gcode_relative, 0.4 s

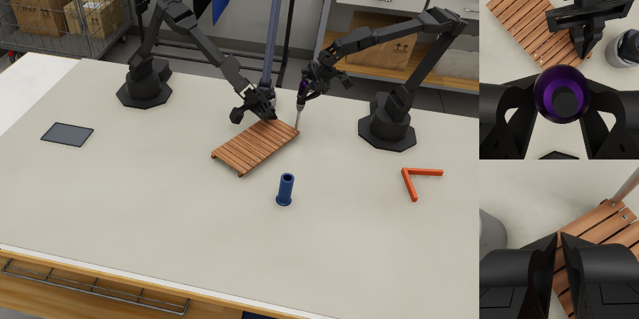R 123 57 35, -32 56 -76, 86 50 0, 4. L 164 142 164, 11 -43 -90, -97 -26 0, 29. Camera 1261 138 887, -72 -12 -69, -21 98 4

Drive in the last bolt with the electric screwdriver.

T1 G91 G1 X0.0 Y0.0 Z0.0 A0.1 B0.0 C0.0 S4.1
T2 G91 G1 X1.2 Y-0.9 Z-1.9 A0.1 B-0.1 C-0.1 S25.1
